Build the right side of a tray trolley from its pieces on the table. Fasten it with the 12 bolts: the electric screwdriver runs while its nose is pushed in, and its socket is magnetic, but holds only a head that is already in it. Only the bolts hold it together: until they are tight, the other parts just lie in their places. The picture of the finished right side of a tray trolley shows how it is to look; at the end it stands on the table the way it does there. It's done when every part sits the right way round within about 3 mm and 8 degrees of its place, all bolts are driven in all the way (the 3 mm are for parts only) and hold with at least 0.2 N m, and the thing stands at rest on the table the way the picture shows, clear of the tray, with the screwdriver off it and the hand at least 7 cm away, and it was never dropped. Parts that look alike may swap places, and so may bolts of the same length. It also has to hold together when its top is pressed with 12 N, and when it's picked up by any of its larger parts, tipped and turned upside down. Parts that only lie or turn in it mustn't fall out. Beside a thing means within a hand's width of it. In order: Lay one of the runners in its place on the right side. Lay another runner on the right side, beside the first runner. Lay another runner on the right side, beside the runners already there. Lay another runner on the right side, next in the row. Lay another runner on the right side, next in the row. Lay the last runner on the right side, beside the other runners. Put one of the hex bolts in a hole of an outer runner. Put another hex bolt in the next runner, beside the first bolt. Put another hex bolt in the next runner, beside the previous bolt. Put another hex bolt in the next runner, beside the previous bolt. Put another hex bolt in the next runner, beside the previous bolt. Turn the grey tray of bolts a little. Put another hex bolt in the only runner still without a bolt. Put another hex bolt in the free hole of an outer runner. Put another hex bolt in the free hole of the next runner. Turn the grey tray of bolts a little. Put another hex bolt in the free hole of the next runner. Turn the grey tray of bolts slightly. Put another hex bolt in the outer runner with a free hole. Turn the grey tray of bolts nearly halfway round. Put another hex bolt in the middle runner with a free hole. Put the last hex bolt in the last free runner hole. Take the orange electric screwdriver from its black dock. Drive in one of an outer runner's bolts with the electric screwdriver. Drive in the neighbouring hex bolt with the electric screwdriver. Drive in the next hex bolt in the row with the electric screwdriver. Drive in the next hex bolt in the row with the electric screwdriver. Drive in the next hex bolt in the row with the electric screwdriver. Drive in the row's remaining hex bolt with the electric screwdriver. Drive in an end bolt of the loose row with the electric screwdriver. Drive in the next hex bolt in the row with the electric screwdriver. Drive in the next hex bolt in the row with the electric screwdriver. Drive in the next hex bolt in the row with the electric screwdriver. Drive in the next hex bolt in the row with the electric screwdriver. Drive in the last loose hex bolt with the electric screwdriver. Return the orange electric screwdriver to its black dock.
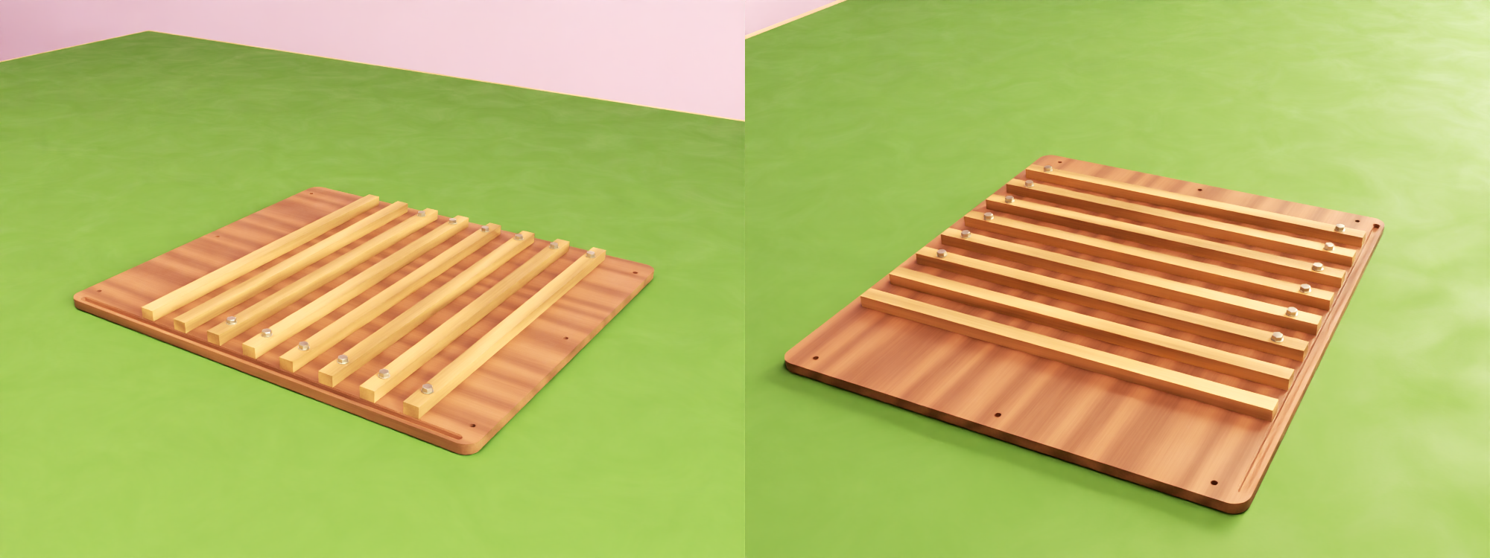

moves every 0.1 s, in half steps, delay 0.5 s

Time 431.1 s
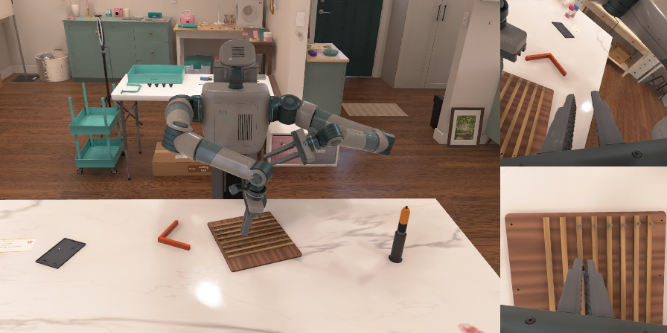C526 R500737585482598510481486597006e437656616 L516687631409542497467435569025e640686684

R551518525496494491500
R528522516499496494500
R512522508499498496500
R500518502
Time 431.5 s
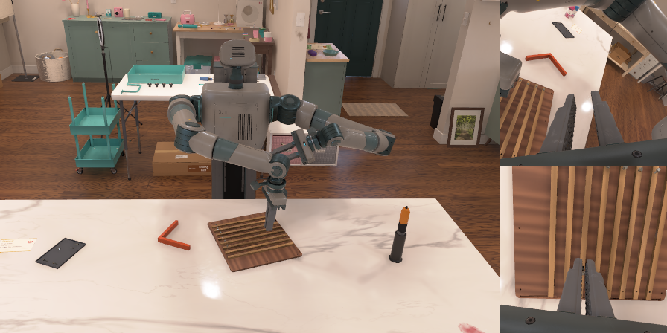C526 R522738593492600504470494595006e447657618 L516687631409542497468435569025e640686684

R496512501
hold
hold
hold
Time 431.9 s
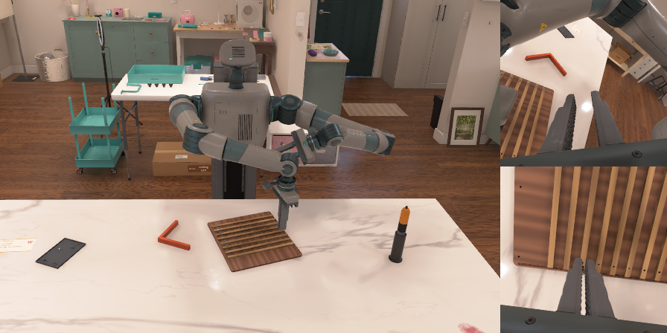C526 R533741598498600501465498594006e453659619 L516687631409542497467435569025e640686683

R498498502
hold
hold
hold
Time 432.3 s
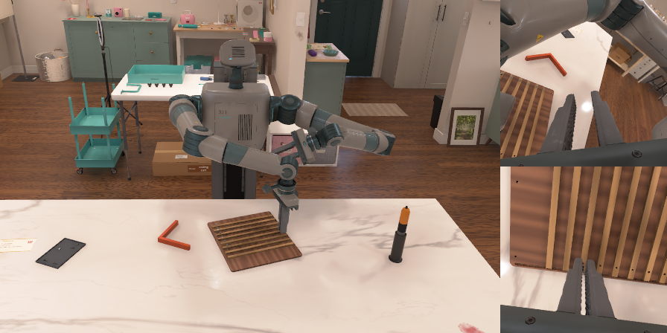C526 R533744598498600501465499594006e453661619 L516687631409542497467435569025e640686683

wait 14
R496500501
R496502499
R496504499
R496504501
hold
hold
hold
R498498500
hold
